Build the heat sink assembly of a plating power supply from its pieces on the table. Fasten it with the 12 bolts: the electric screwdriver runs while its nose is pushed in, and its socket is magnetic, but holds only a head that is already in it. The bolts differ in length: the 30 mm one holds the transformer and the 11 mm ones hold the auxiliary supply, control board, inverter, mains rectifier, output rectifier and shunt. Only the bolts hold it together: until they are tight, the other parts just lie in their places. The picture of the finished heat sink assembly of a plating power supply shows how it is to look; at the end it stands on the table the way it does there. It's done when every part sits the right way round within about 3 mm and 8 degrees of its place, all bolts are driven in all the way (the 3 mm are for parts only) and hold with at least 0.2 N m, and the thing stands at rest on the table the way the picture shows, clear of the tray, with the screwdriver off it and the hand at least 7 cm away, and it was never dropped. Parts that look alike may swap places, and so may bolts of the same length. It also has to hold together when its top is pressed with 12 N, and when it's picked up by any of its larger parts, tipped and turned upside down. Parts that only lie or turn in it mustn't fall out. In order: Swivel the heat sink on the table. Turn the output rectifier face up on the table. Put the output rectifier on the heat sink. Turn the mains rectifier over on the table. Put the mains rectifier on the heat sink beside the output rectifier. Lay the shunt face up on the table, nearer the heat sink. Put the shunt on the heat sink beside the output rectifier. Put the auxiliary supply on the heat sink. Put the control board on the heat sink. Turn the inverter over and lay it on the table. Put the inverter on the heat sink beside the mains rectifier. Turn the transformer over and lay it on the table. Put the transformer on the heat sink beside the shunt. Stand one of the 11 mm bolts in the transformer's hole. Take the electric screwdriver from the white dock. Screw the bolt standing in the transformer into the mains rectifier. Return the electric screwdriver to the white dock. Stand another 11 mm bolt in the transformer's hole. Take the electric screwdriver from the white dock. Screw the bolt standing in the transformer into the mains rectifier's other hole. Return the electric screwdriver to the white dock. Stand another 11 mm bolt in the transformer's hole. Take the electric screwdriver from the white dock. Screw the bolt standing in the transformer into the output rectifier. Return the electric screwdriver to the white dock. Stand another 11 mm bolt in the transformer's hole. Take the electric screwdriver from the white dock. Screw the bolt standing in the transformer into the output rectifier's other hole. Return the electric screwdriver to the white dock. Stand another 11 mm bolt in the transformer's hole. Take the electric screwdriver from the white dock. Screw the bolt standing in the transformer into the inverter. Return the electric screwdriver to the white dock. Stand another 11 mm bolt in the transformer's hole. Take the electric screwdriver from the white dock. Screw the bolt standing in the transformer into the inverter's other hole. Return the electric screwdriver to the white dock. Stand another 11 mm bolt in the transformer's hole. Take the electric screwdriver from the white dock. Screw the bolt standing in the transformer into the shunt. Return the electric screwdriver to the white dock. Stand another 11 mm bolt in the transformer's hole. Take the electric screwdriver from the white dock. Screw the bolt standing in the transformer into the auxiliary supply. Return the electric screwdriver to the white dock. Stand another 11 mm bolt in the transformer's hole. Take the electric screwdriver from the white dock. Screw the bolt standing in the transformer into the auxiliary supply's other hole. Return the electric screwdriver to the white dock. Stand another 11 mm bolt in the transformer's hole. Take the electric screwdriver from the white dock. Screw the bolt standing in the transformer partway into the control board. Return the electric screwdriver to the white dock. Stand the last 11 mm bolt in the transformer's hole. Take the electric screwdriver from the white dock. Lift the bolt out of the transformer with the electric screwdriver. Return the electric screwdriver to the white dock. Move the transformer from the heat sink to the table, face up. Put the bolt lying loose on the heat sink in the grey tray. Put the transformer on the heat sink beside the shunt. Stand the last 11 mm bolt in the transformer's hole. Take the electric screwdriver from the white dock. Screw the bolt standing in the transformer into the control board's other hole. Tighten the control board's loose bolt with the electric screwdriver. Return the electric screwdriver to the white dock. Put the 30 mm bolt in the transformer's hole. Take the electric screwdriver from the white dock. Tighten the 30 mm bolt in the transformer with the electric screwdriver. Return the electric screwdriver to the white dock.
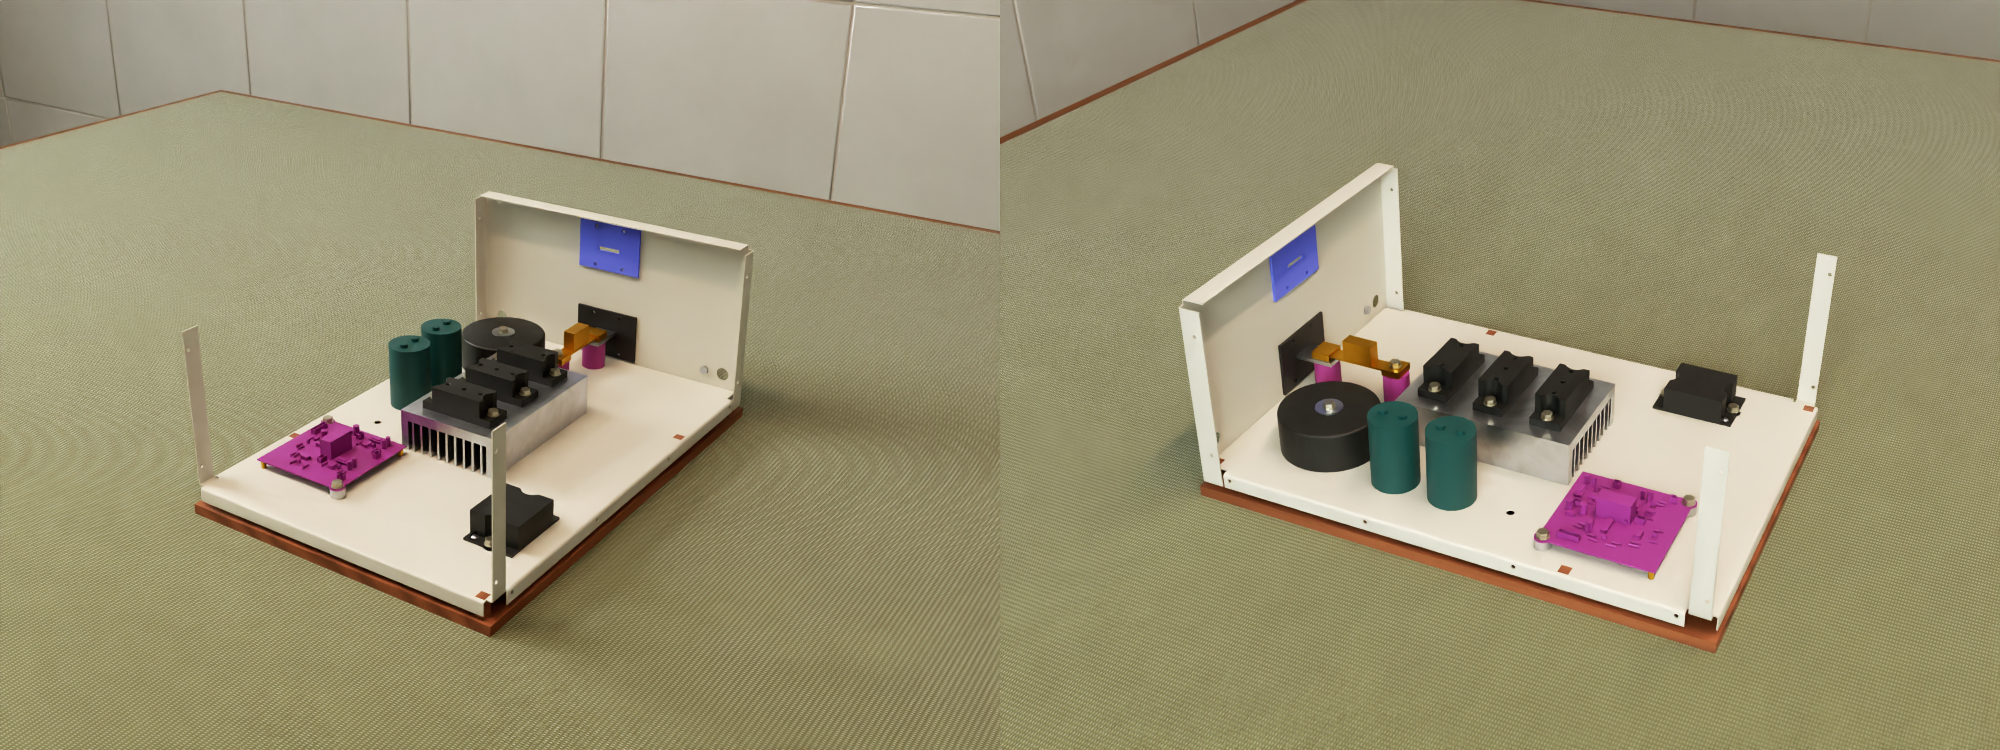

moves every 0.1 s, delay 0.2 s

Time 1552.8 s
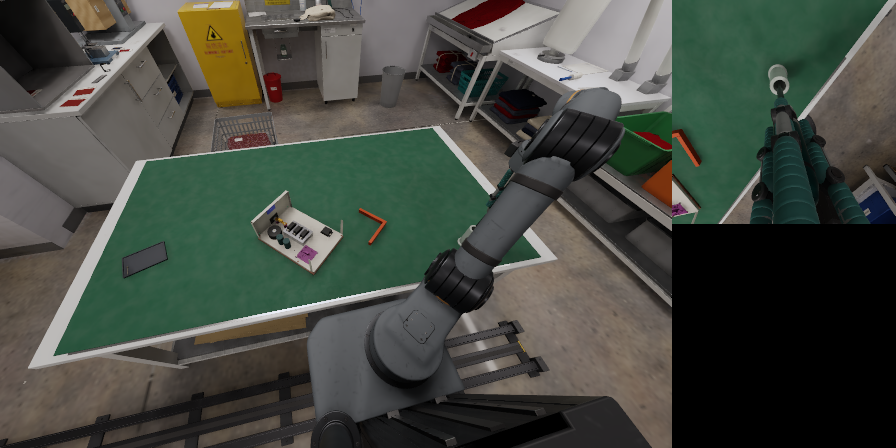C553 R631633374499600500600501494030e593552330

hold
R500499500
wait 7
R498498500
R492496500
R483492501
R471487502
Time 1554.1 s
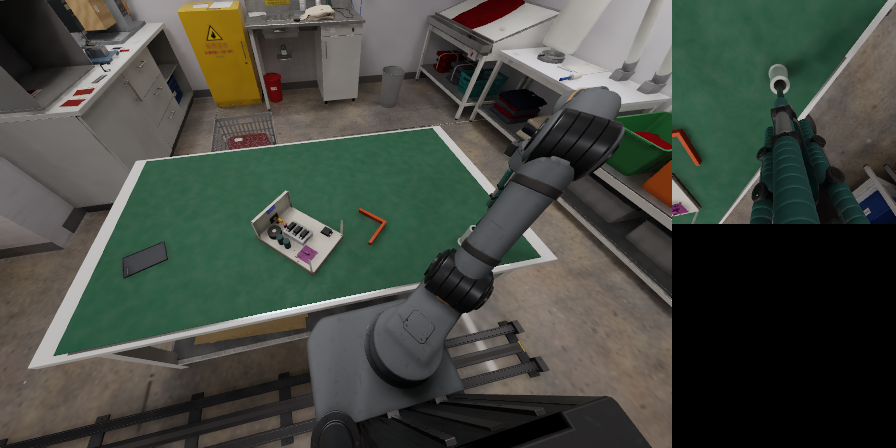C553 R631633374499600500600501494030e592552330

R461484501
R455482501e473487489
R453484501
R451488501
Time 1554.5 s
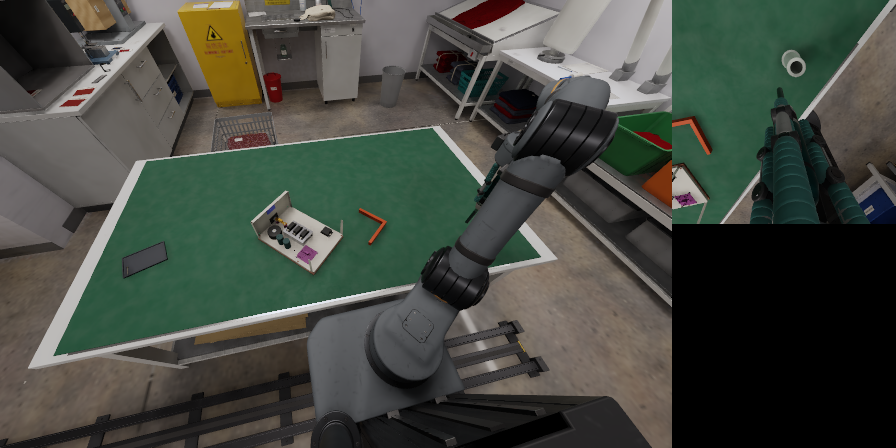C553 R617627375500600501600500494030e584547328

R449493502
R448497503500499500500
R449499503
R448499502
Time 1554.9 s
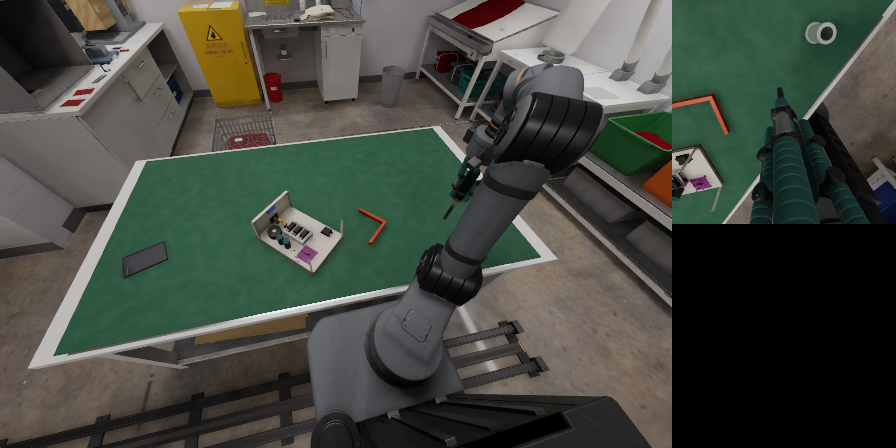C553 R595623375500600501600500494030e571542323

R448499502
R448498502
R448498502
R448499502
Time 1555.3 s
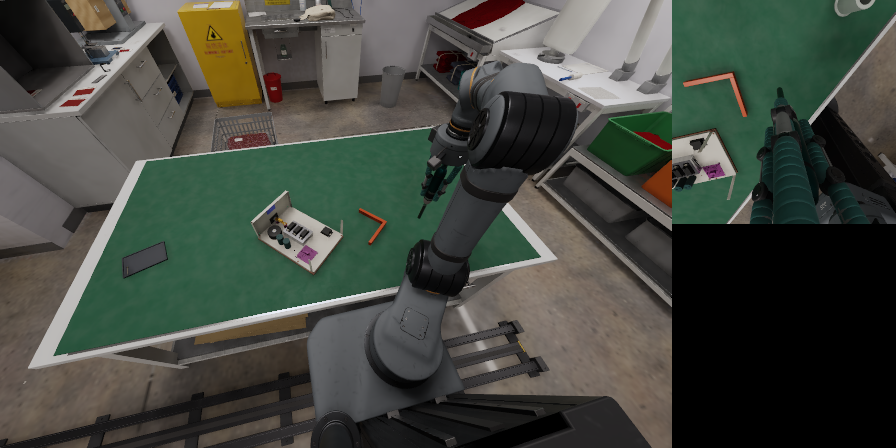C553 R573623376500600501600500495030e560540319

R448500502
R449499502
R449499502
R448499502
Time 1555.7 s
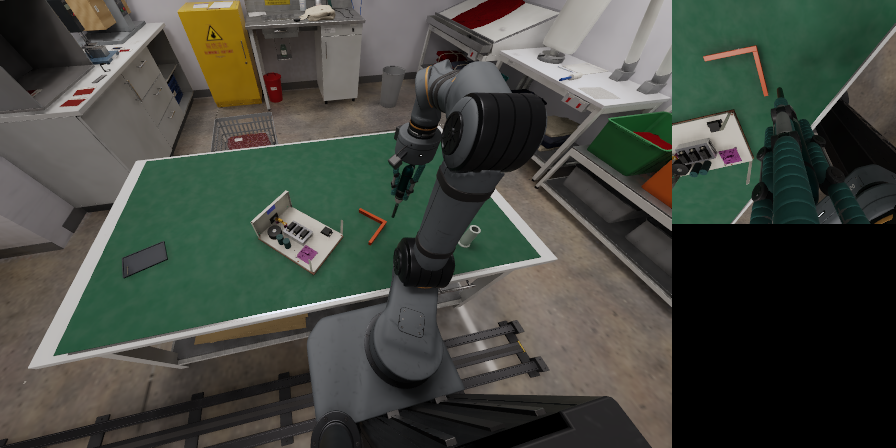C553 R550623377500600500600500495030e550539318

R447499502
R448499502500500500500
R448499502
R448500502
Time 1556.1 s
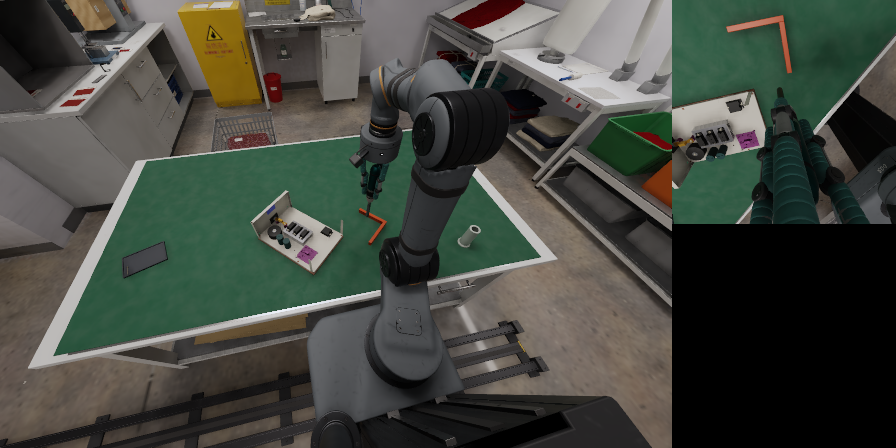C553 R527623378501600500600499495030e541540320

R449500502
R449500501
R449499502
R448499502
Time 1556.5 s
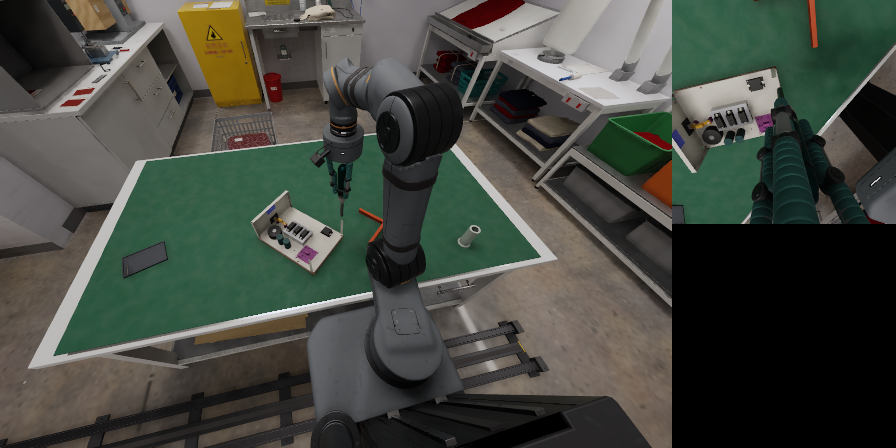C553 R504623379501600500600499495030e529540325

R448499503
R448499503
R449501502
R451505501
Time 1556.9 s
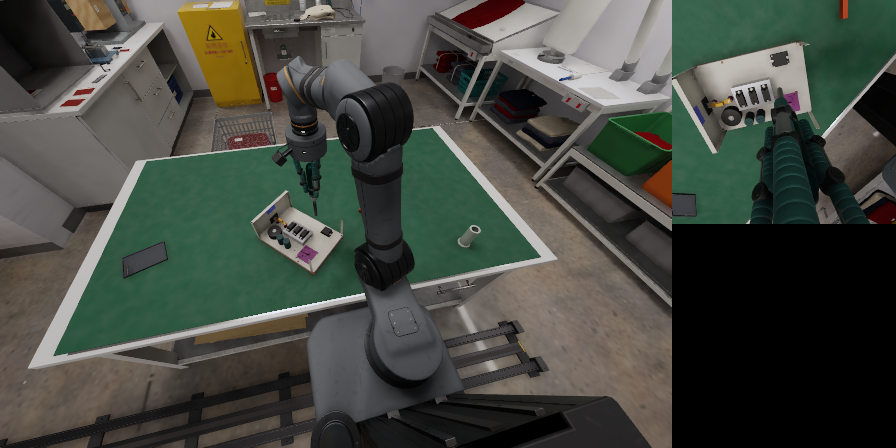C553 R481623380501600499600499495030e515543331

R454511501
R458519502
R460526503
R462531503
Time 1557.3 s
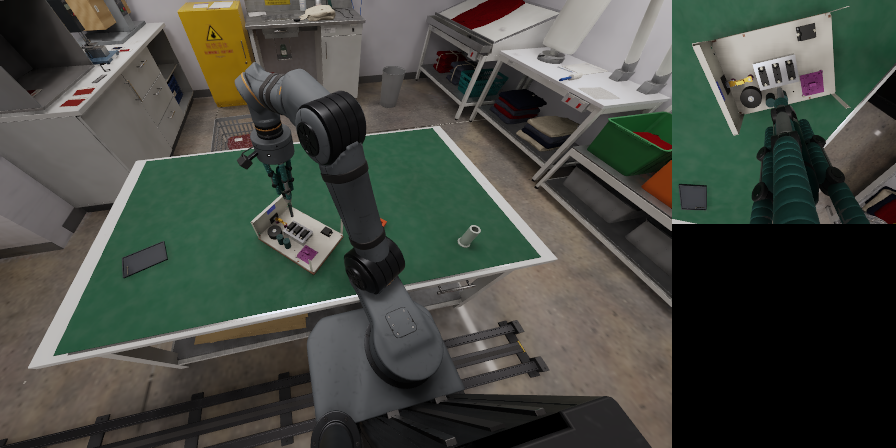C553 R460627380502600499600498495030e500548336

R465532503
R472529502
R481522501
R490513501
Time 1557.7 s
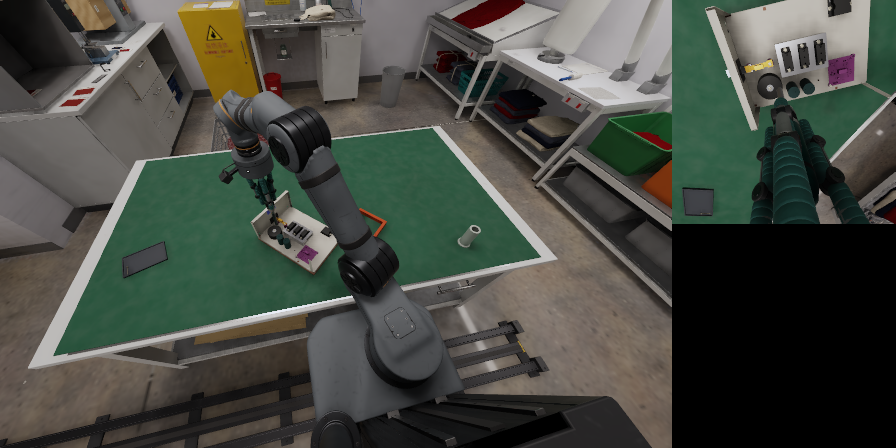C553 R444641381502600499600498495030e486556341

R497506501
R500502500
hold
hold
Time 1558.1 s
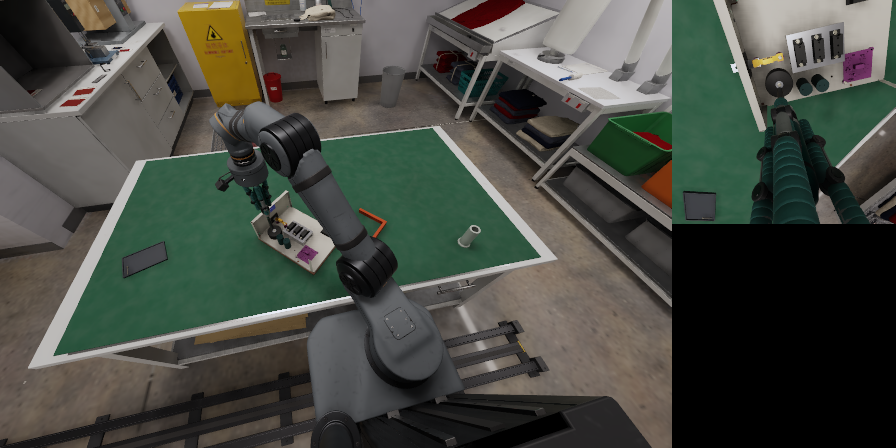C553 R440646381501600500600499495030e481560342

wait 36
R501500500
R501501500
R501502501
R501503501
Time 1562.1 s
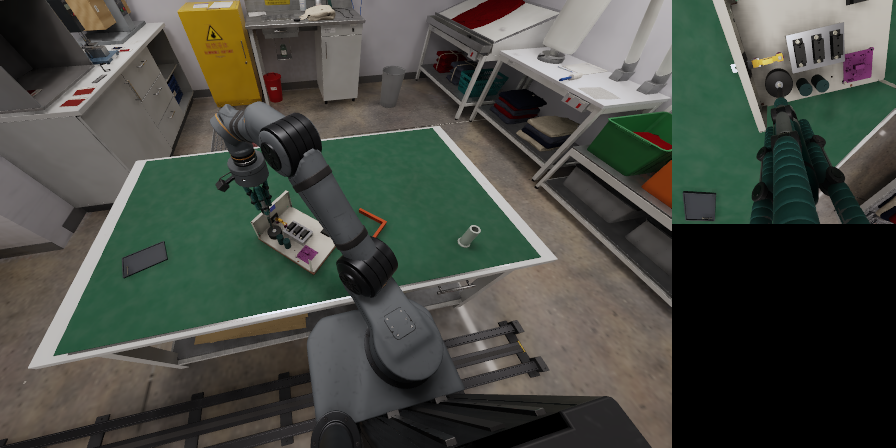C553 R440647381501600500600499495030e482560342

R501504500
R501504500
R501503500
hold
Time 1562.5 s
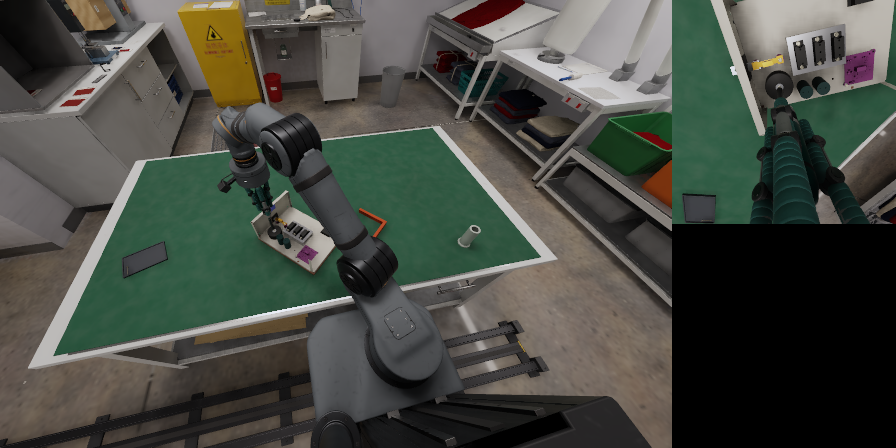C553 R440648381501600500600499495030e482560343

R500500500
R500500500
R500501500
hold
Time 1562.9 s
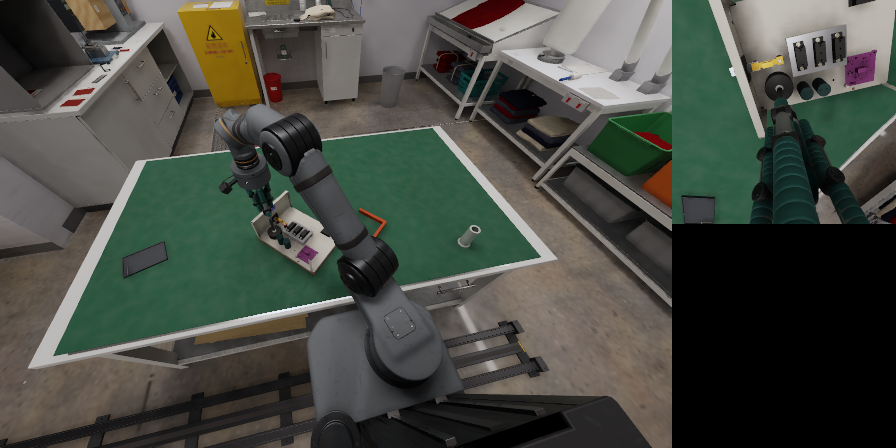C553 R441649382501600500600499495030e482560343

R500501500
hold
R501500500
R501500500
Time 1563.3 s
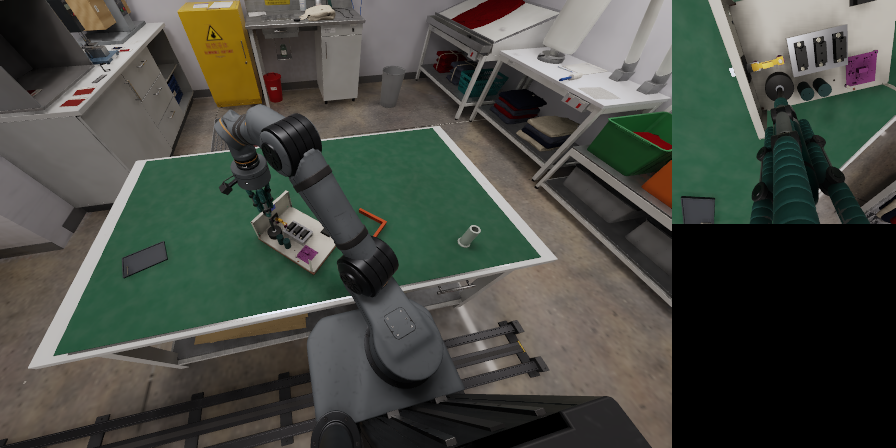C553 R441650382501600500600499495030e481560343

R500501499
hold
R500499500
hold
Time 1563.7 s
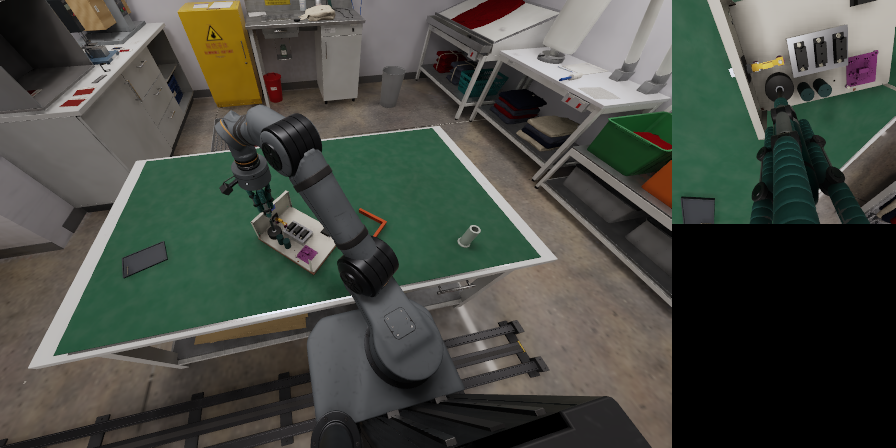C553 R441650382501600500600499495030e481560343

hold
hold
hold
hold
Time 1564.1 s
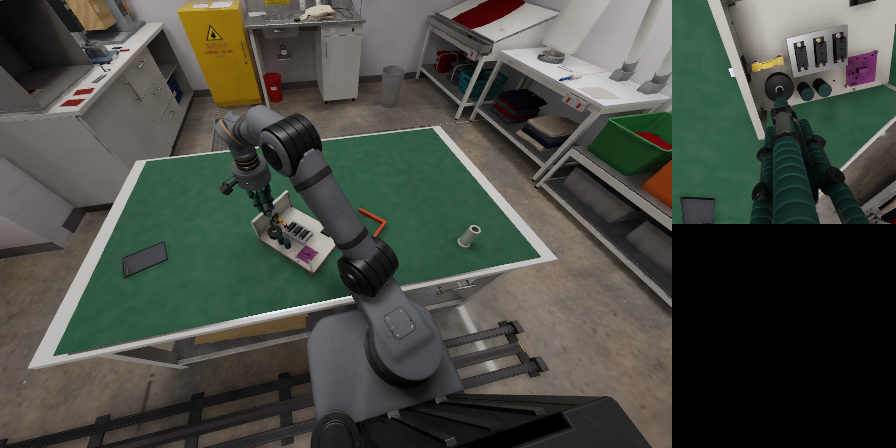C553 R441650382501600500600499495030e481560343

hold
R500502499
R500505499
hold
R500504500500500499500
hold
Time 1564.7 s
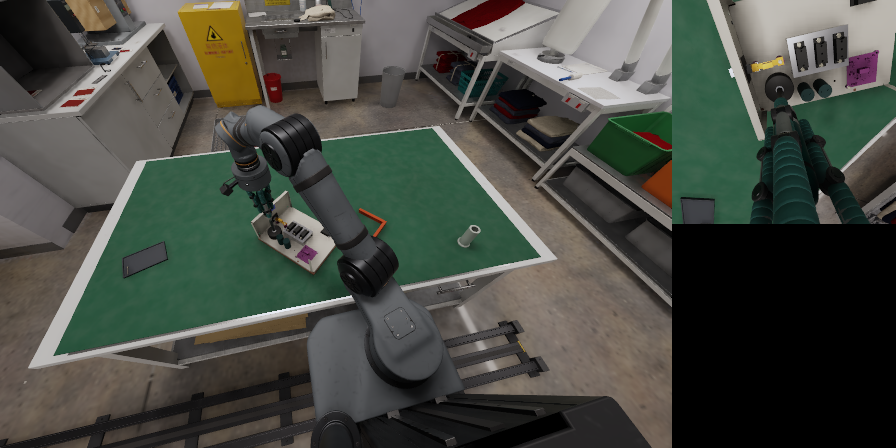C553 R440651382501600500600499495030e481560343

hold
hold
hold
hold
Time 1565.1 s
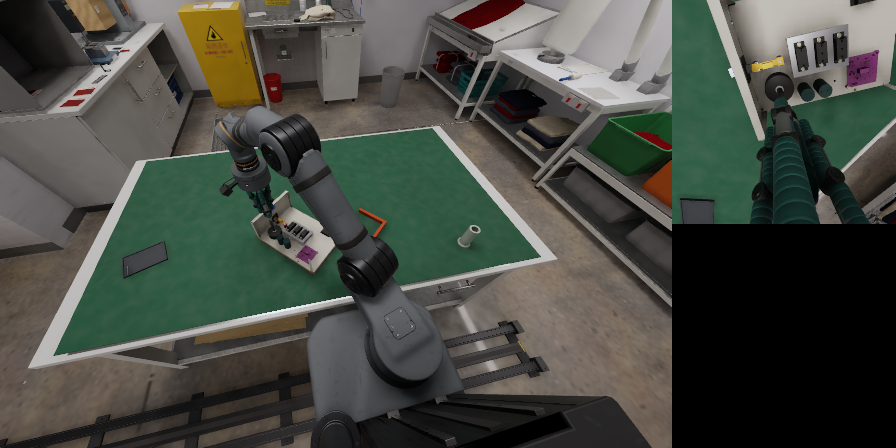C553 R440651382501600500600499495030e481561343

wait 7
R501502500
R501501500
R500499500
R500496500
R501491500
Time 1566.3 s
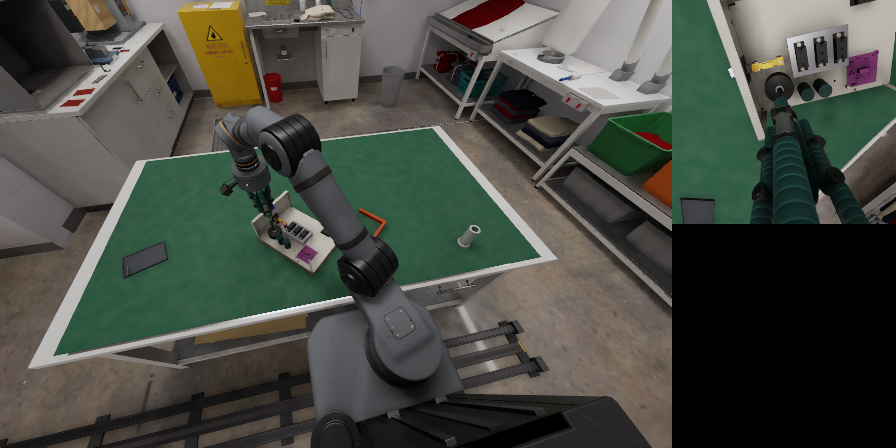C553 R440651382501600500600499495030e481561343

R503484499
R507478496
R513474494
R522475489
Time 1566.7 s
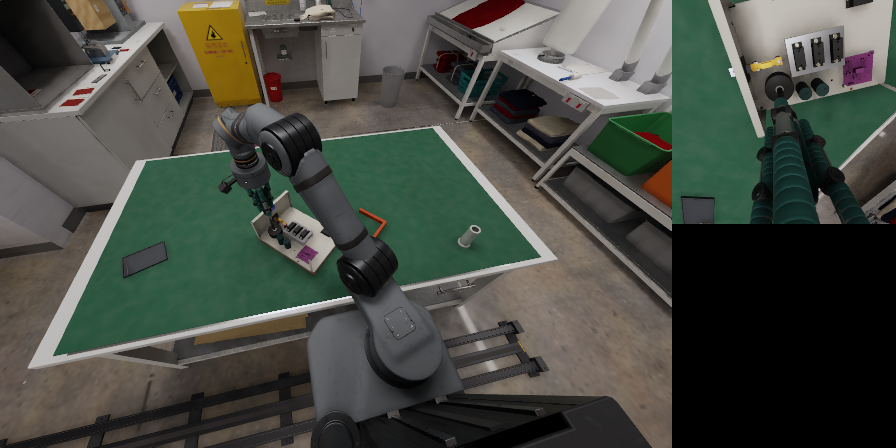C553 R441647381502600500600498495030e482559342

R531478484
R539485479
R544493477
R546499476
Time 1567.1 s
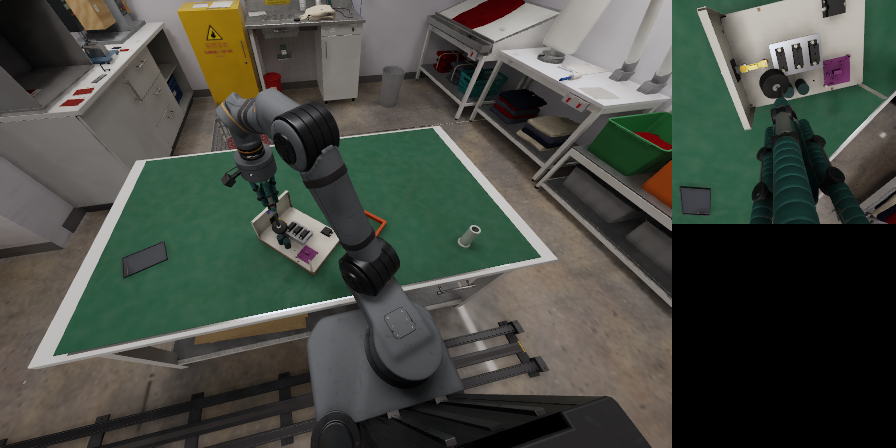C553 R450637377501600501600499495030e491551336

R546501476
R542506478
R536515480
R528522485
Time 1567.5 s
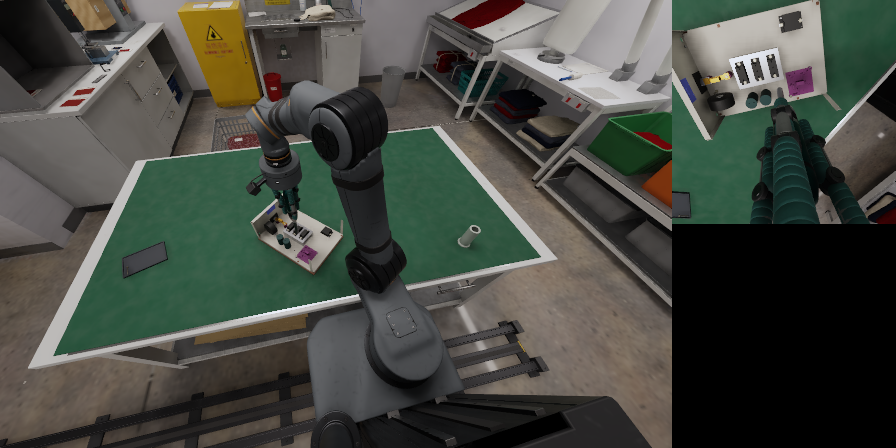C553 R470636367501600501600499495030e508543326

R520526490
R512522494
R505514497
R501506499
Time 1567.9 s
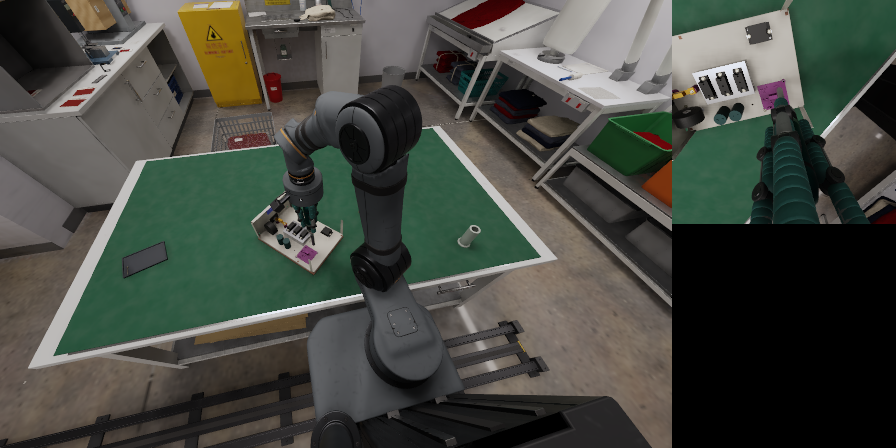C553 R482645360501600501600499495030e516541323

hold
hold
hold
hold
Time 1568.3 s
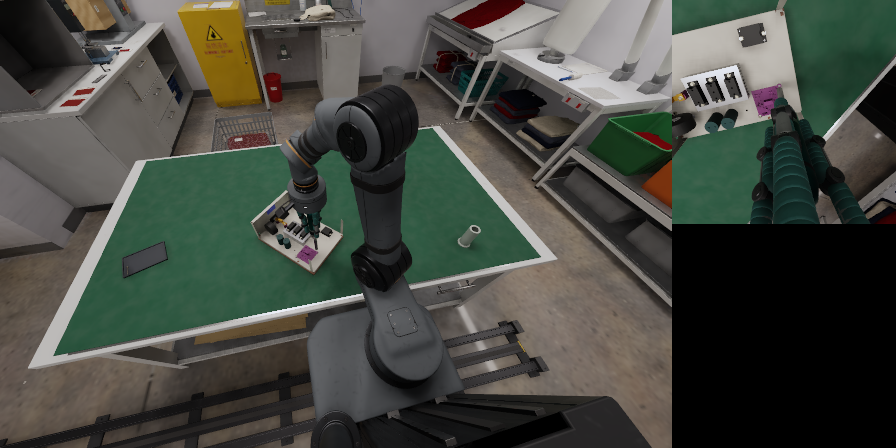C553 R484649359502600500600498495030e515541324

hold
hold
hold
hold
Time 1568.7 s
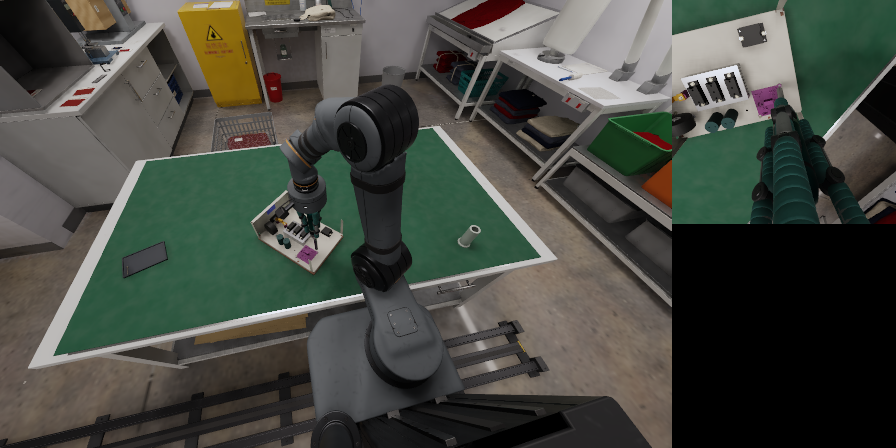C553 R484649360502600500600498495030e515541324

hold
hold
hold
hold
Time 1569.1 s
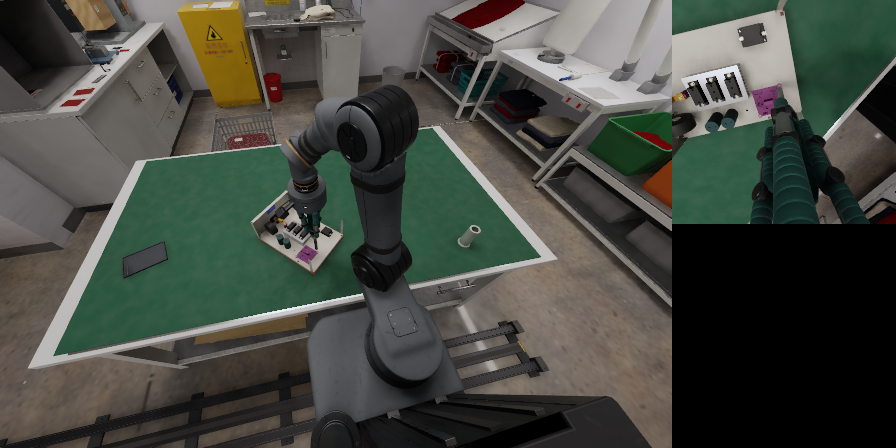C553 R484649360502600500600498495030e515541324

hold
hold
hold
hold
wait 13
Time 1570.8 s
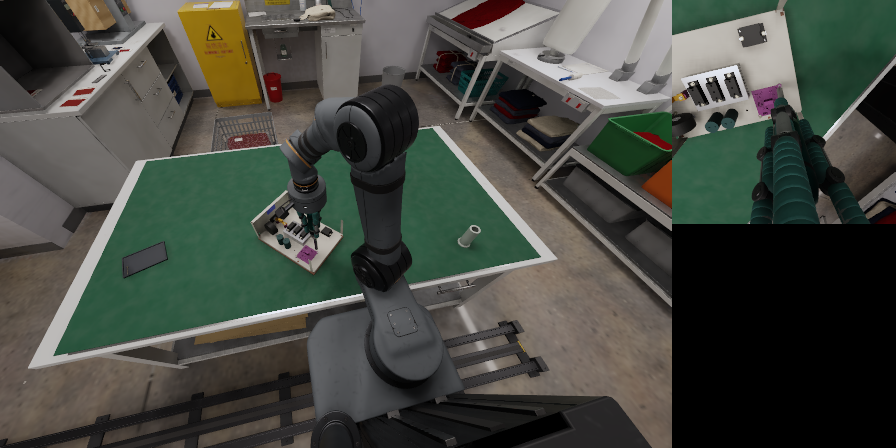C553 R484649360502600500600498495030e515541324

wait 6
R500500500
R500501500
R499503499
R499504499
R499503500
R500502500
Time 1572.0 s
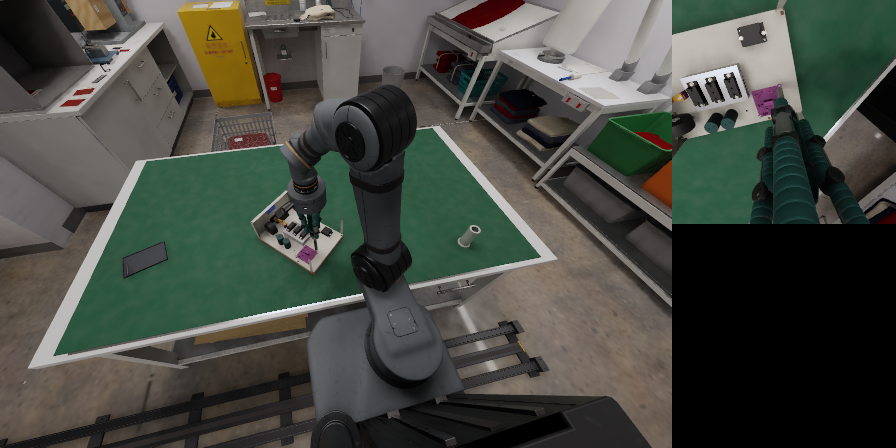C553 R483650359502600500600498494030e514541324

hold
R500500500
R500500500
R500501500
hold
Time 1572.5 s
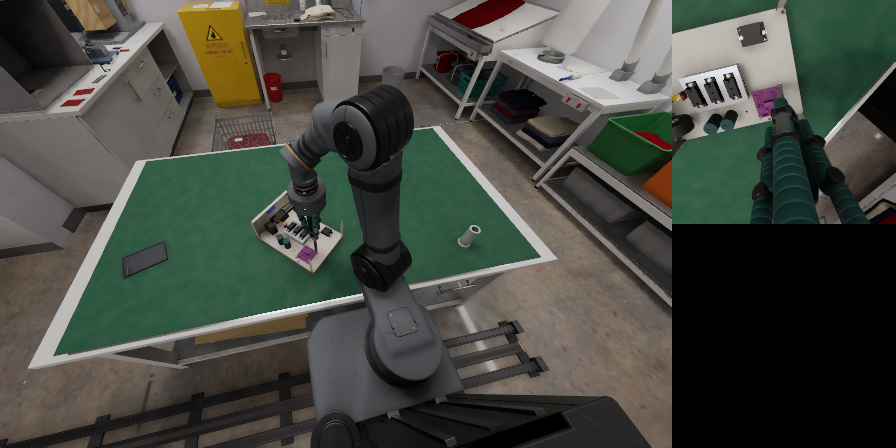C553 R483652359502600500600498495030e514542325

R500500500
R500501500
hold
R500501499
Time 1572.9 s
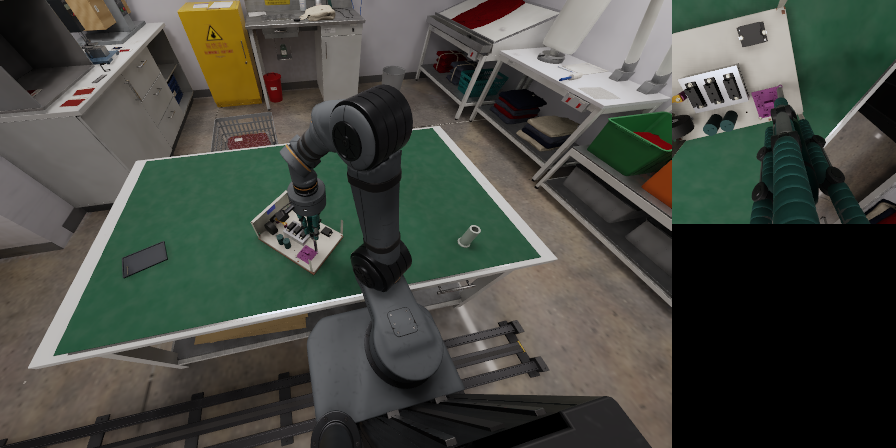C553 R483652360502600500600498495030e513542325

hold
R500500500
R500500501
hold
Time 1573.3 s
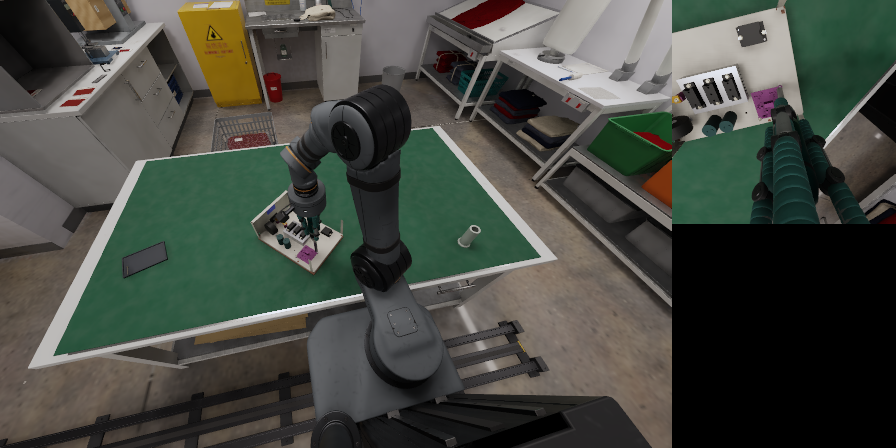C553 R483653359502600500600498494030e513542325

hold
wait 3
R500497499
R500493499
R500493500
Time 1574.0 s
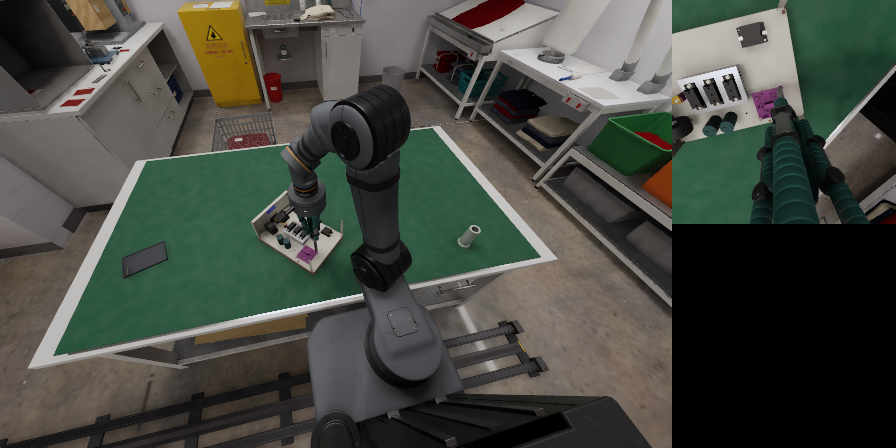C553 R483653360502600500600498494030e513542326

R499497501
hold
hold
hold
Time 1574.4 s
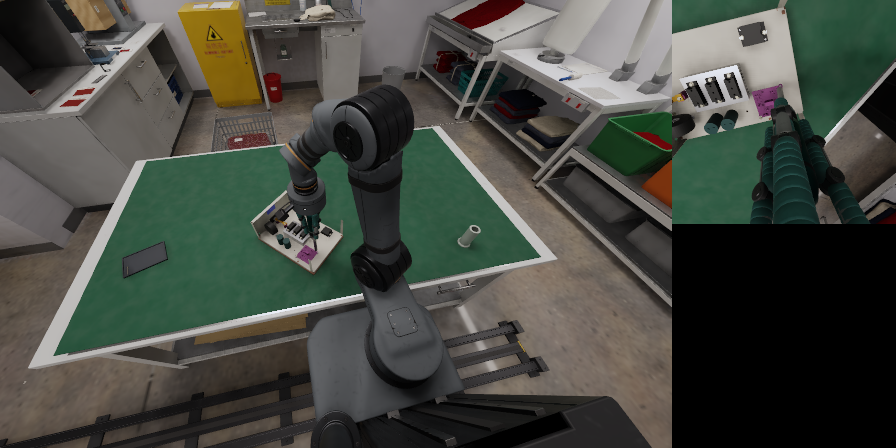C553 R483651360502600500600498495030e514542325

hold
hold
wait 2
R500500500
R500501500
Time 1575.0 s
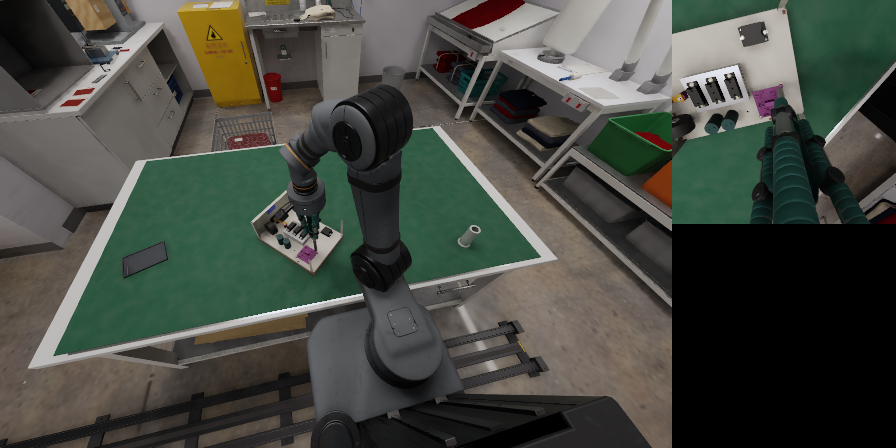C553 R483651360502600500600498495030e514542325

hold
R500500500
R500500500
R500501500
hold
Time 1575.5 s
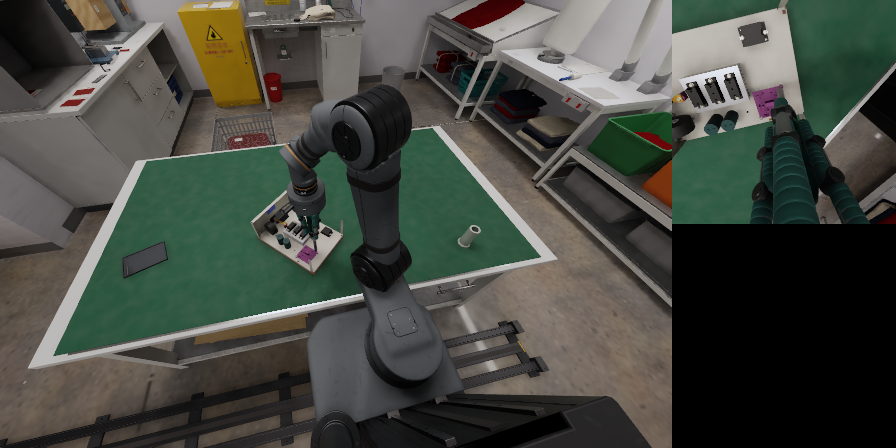C553 R483652360502600500600498495030e513542325

R500500499
R500501499
hold
R500500500
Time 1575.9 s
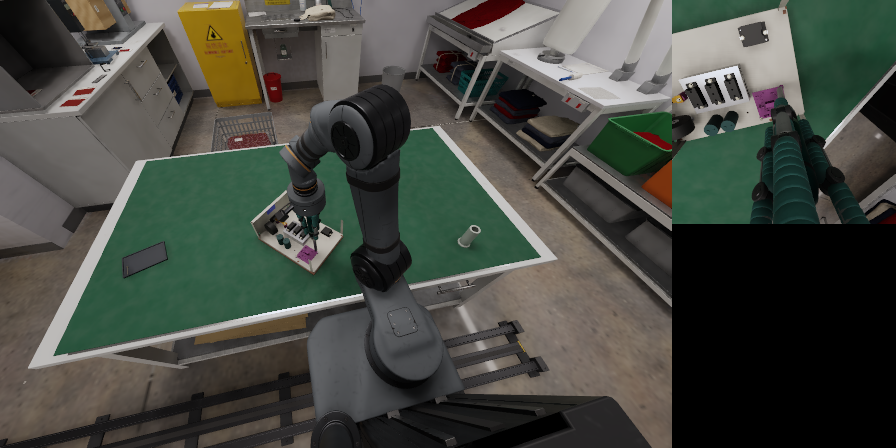C553 R483653360502600500600498494030e513542326

hold
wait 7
R500498500
R500496500
R501492500
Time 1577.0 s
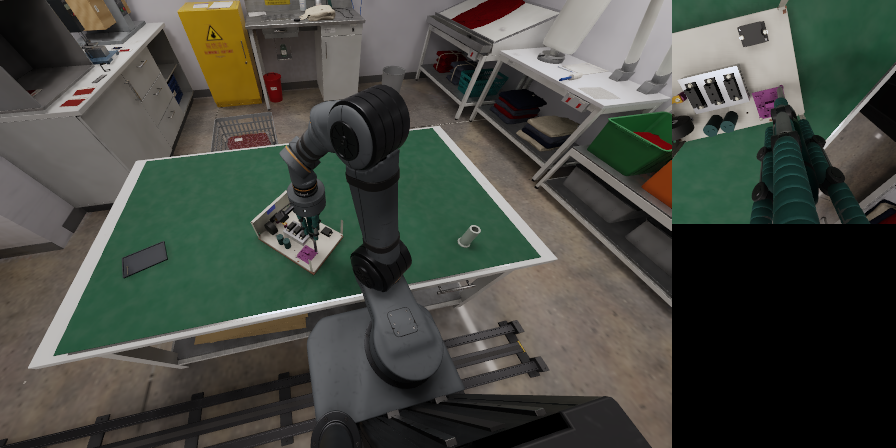C553 R483653360502600500600498494030e513542326

R500489500
R498486500
R495484502
R490481505
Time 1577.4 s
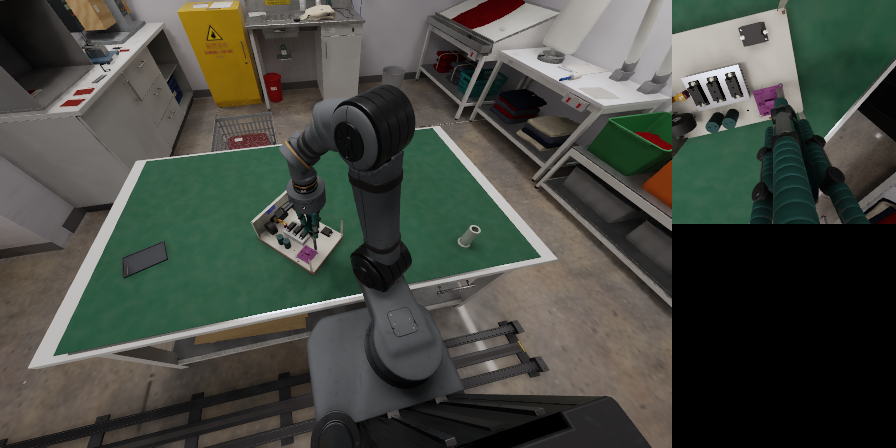C553 R483649360501600500600499494030e514541324

R483479509
R474481514
R466486517
R461493520
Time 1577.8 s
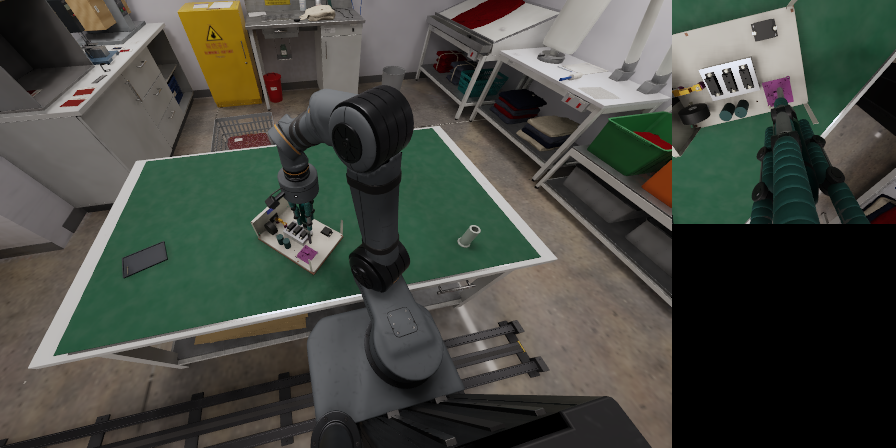C553 R477641363502600500600499494030e513541324

R459498521
R458500521
R459501521
R461505520
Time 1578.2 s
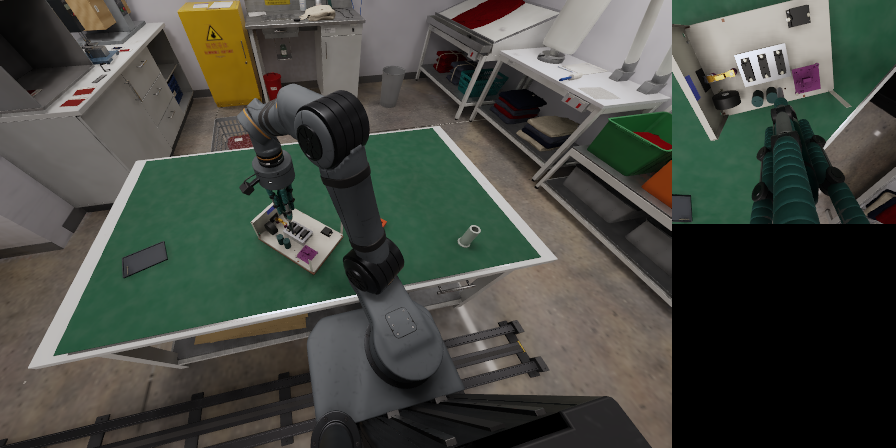C553 R460638371502600499600498494030e500546331

R465509518
R473512514
R482512509501499502500
R491509506
